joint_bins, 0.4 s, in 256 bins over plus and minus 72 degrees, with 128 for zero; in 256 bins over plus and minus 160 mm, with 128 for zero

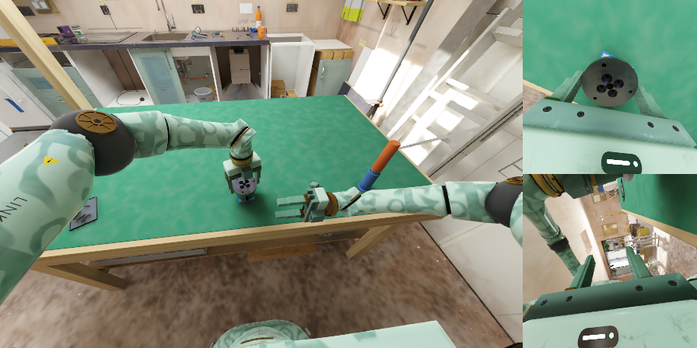R joints 76 51 -113 97 3 57 111, 416 -90 122, -1 100 1, -1 1 -100, 56. L joints 102 -3 -125 59 -88 73 56, 562 9 64, 0 1 -100, 36 -93 -1, 90. Torso joints 281. Base. Camera 167 -9 555, 67 -7 -74, -11 -99 0

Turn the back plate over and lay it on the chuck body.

128 128 128 129 128 128 128 129 128 129 128 130 128 127 129 245 128 128 128 128
